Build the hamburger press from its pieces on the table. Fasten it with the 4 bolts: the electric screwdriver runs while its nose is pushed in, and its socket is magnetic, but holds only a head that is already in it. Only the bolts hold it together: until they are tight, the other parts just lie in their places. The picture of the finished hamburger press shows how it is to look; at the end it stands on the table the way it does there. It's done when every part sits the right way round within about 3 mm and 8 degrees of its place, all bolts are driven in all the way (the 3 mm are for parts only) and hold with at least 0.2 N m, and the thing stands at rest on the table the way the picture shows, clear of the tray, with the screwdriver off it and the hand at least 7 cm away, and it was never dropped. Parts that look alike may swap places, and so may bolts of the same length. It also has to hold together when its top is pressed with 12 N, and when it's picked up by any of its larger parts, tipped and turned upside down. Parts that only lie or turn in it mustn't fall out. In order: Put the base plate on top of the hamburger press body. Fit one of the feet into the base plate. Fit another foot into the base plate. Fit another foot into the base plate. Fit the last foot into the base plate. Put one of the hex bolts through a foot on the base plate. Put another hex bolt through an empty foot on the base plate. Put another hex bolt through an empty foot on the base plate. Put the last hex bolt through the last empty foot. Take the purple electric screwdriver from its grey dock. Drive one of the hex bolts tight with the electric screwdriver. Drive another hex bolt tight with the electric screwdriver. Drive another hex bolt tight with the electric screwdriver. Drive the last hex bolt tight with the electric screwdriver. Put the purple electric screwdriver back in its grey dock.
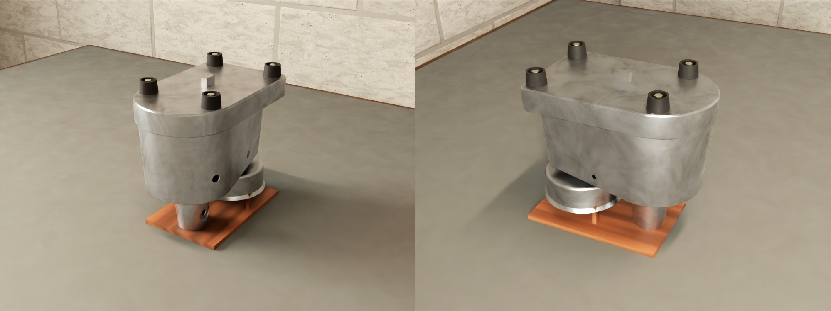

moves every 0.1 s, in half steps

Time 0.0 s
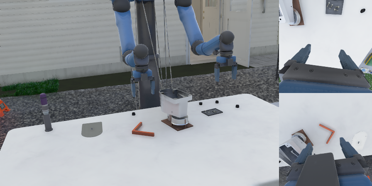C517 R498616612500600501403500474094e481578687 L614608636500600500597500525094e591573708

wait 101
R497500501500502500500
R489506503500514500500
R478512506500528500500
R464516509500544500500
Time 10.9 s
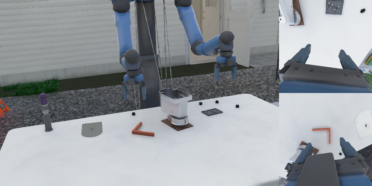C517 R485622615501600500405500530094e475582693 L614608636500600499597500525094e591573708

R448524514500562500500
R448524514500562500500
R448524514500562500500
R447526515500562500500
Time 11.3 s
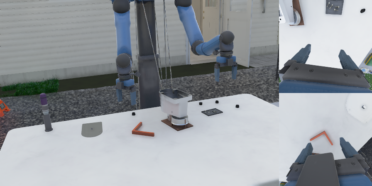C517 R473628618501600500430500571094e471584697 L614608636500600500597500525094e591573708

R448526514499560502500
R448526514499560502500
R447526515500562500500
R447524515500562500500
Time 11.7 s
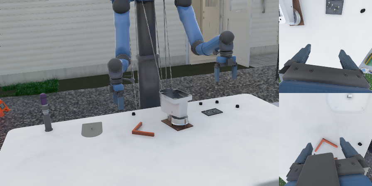C517 R461634621501600500471500596094e467586701 L614608636500600500597500525094e591573708

R448524514500562500500
R448526514500562500500
R450526515500562500500
R450524515499562502500
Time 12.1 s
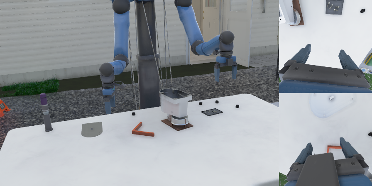C517 R449640624501600500519500598094e464587703 L614608636500600500597500525094e591573708

R447524515500560500500
R447524515500560500500
R447524515500562500500
R447526515500562500500
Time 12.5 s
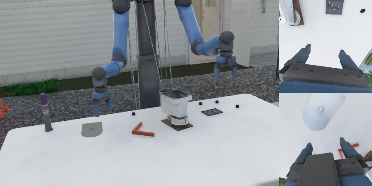C517 R437646627501600500563500578094e461587704 L614608636500600500597500525094e591573708

R448526514500562500500
R451524513499562502500
R451522513500560500500
R456520512500554500500
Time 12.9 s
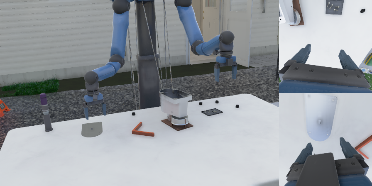C517 R427651630501600500589499545094e457586704 L614608636500600500597500525094e591573708

R463516508500546500500
R474512508500532500500
R484506507499520502500
R493502505501510503500
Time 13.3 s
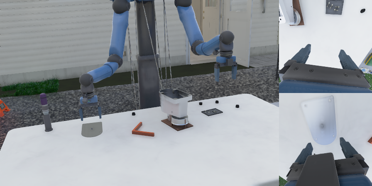C517 R419654632501600500599499514094e455586704 L614608636500600500597500525094e591573708

hold
hold
R500500500
hold
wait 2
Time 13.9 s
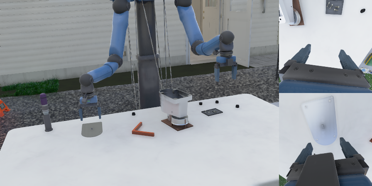C517 R419654632500600500599500513094e455586704 L614608636500600500597500525094e591573708

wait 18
R500506504500500500460
R495522516500500500460
R492542530498498499460
R489556540498496499500
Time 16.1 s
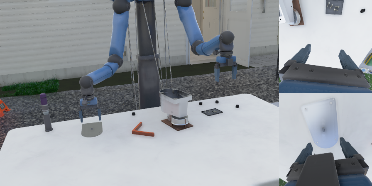C517 R418660636501600500599499514092e455587706 L614608636500600500597500525094e591573708

R489558540500496500460
R494552531499498502460
R497542517499500502465
R499532506
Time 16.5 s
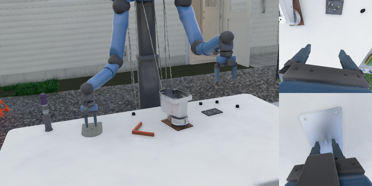C517 R417670642500600500599500515041e455588709 L614608636500600500597500525094e591573708

R500522500
hold
hold
R499498502498500499472
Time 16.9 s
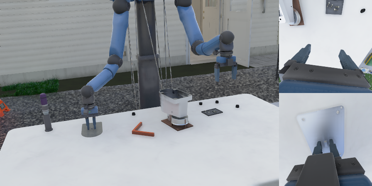C517 R417674642500600500599500515028e454587708 L614608636500600500597500525094e591573708

hold
R500500500500500500500
hold
hold
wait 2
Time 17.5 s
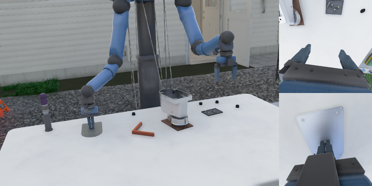C517 R417674642501600499599500515008e454587708 L614608636500600500597500525094e591573708

hold
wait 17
R500492500 L497500498500496504500
R500476500 L487504495500488512500
R500458500 L476508493501476522500
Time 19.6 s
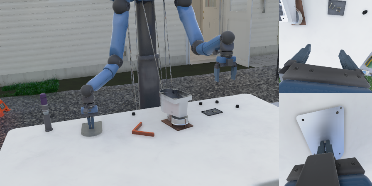C517 R416672642500600499599500515008e455588709 L612608635496600500596504529094e591573708

R500442500 L466510492503466534500
R502436501 L459508490504460541500
R500436500 L455506490504458544500
R499446502 L453506489506456545500
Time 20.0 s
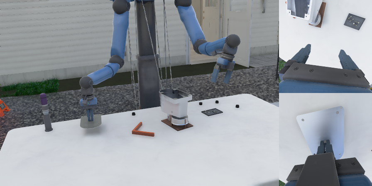C517 R417659642500600499599500515008e457589711 L603610633467594497578529556094e595571707

R499462502 L452506486507456543500
R500478500 L452504486507456543500
L454502487508456546500
L456502488508458546500
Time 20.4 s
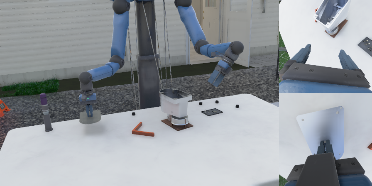C517 R416654642500600499599500515008e457589712 L594611630443581488547544577094e596573710

R502496501 L459502488507458543500
L460500486507456543500
L458498485506456545500
L461498487505460542500
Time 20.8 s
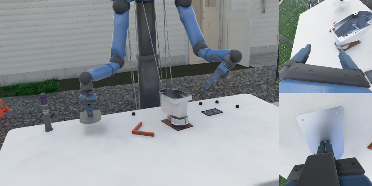C517 R417654642500600499599500515008e457589712 L583611626424556467497547588094e594578717

L468498488506464538500
L476500490505470531500
L482500494504480521500
L490498497502488513500
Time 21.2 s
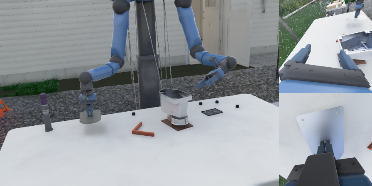C517 R417654642500600499599500515008e457589712 L577611624422539452467539586094e591583724

hold
hold
hold
hold
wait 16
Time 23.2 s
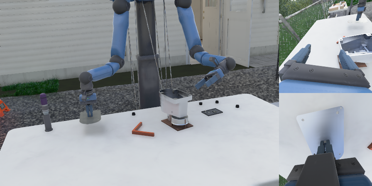C517 R417654642500600499599500515008e457589712 L577611623422538450464538585094e590583725

B492500500
B477500500
B462500500
B455500500
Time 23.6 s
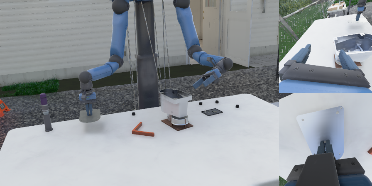C517 R414655652500600500599500515008e455589721 L574612633422538451464537586094e588583734

B455500500
B463500500
B478500500
hold
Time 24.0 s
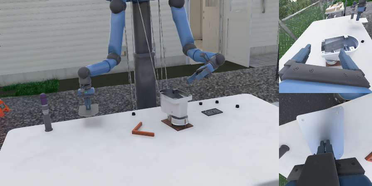C517 R410653669501600498599499515008e450589737 L570609651422537450464539585094e584583749

hold
hold
hold
hold
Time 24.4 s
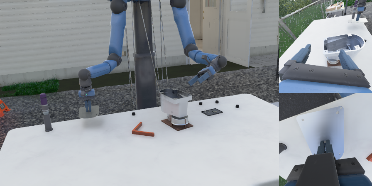C517 R411654665500600500599500515008e451589736 L571612646422538451464537586094e584583749

hold
hold
hold
hold
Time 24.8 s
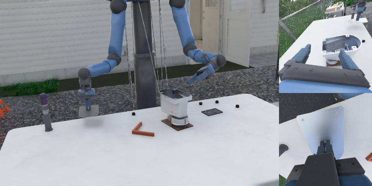C517 R410654667501600499599500515008e450589736 L570611648422538450464538585094e584583749

hold
B500500500
hold
hold
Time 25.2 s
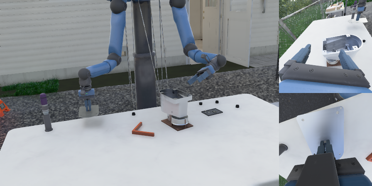C517 R410654667500600499599500515008e450589736 L570611648422538450464538585094e584583749

hold
hold
hold
hold
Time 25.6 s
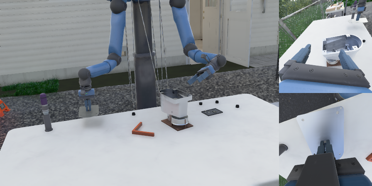C517 R410654666500600500599500515008e450589736 L570611647422538450464538585094e584583749

hold
hold
hold
hold
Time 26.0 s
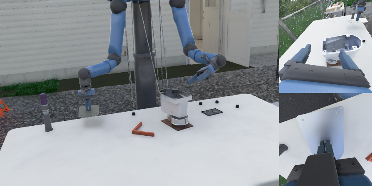C517 R410654667500600499599500515008e450589736 L570611648422538450464538585094e584583749

hold
hold
hold
hold
hold
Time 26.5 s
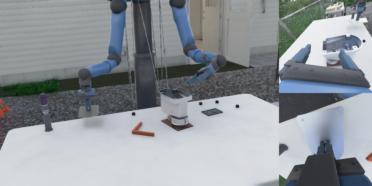C517 R410654666500600499599500515008e450589736 L570611648422538450464538585094e584583749

hold
hold
hold
hold
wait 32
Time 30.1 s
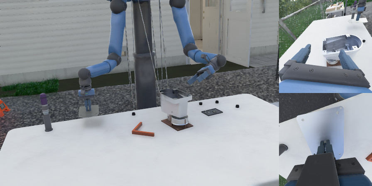C517 R410654667500600499599500515008e450589736 L570611648422538450464538585094e584583749

R507494500500494500500
R523486497498482499500
R542478495498468499500
R560472493497454501500
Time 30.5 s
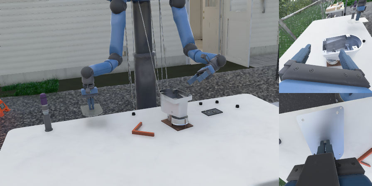C517 R417651665501600499594500534008e452589738 L570611648422538450464538585094e584583749

R574466492496446500500
R579464491497442498500
R580462489498440499500
R581462487497440498500
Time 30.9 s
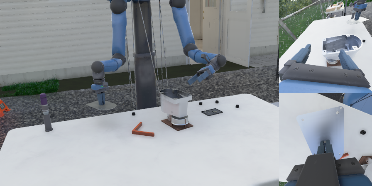C517 R435643663502600497570501572008e458591741 L570611648422538450464538585094e584583749

R583462488497440498500
R584462491497440498500
R584462491497440498500
R585462489498440496500
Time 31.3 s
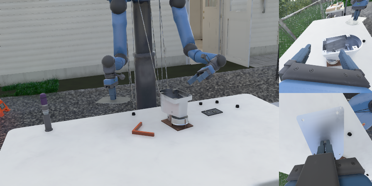C517 R454635661505600496529503596008e461591742 L570611648422538450464538585094e584583749

R584462486497440498500
R582462485497440498500
R583464488498440499500
R585464489497440498500
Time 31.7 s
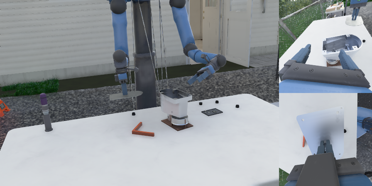C517 R473628658508600497482505598008e464590739 L570611648422538450464538585094e584583749

R585466489497440498500
R584468491498440499500
R582470490498440499500
R582472490497440498500
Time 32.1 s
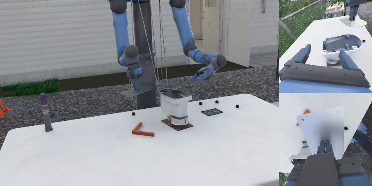C517 R489622656509600499444506583008e469589732 L570611648422538450464538585094e584583749

R582474490497440498500
R582478490497442501500
R582482490496440502500
R582484490496440502500
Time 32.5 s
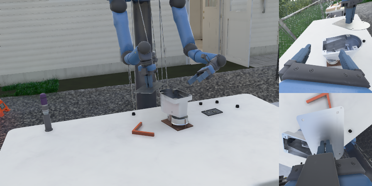C517 R510617654508600501410507543008e476585725 L570611648422538450464538585094e584583749

R579488491496442502500
R579494491498442503500
R577500491497440505500
R574504492495440504500
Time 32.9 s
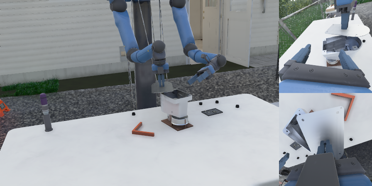C517 R528617652504600502400504497008e485580719 L570611648422538450464538585094e584583749

R569506494495442504500
R564506493497444505500
R552510493498452503500
R537518496499466502500
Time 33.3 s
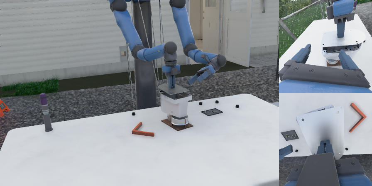C517 R541620651501600501409501459008e494575715 L571611648422538450464538585094e584583749

R522522499499480502500
R507520500
R501514503498498499500
R499506502
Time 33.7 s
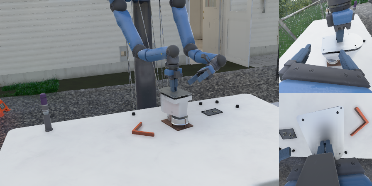C517 R543625650500600500412500453008e495575715 L570611648422538450464538585094e584583749

hold
hold
hold
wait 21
R499498502
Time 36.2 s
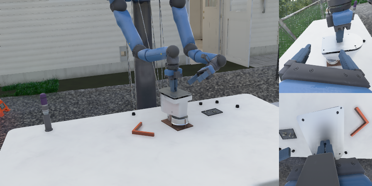C517 R543625650500600500412500453008e495575715 L570611648422538450464538585094e584583749

R501502503500498500500
R501506503
R501506503500498500500
R499504502
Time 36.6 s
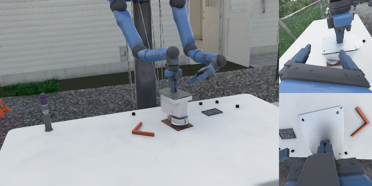C517 R543627651500600500412500452008e495575715 L570611648422538450464538585094e584583749

R500502500
R500502500
hold
hold
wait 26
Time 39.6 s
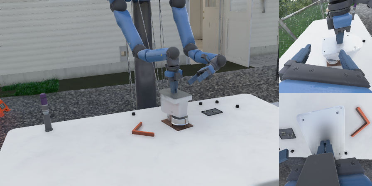C517 R543627651500600500412500452008e495575715 L570611648422538450464538585094e584583749

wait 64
R500502500500500500527
hold
hold
hold
